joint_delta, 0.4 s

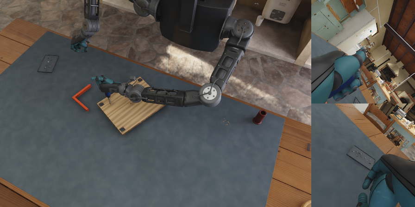R joints 15 131 -63 135 -139 46 -52, 259 -590 125, 0 0 -100, 33 -94 0, 3, tips 17 34 106, 18 60 108, 6 44 74, -10 40 66. L joints 64 1 -93 77 46 14 108, 420 -327 232, -50 -87 4, -87 50 -6, 0, tips 54 -100 78, 22 -38 73, 5 -38 75, -11 -35 72. Torso joints 304. Base. Camera 1002 276 1172, -49 -24 -84, -44 90 0

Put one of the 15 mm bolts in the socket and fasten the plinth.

R500501500501500500500501t500500500i500499500m500500500r500500500 L496501497496499506500500t501500500i500499495m501497495r500499496 B500500500
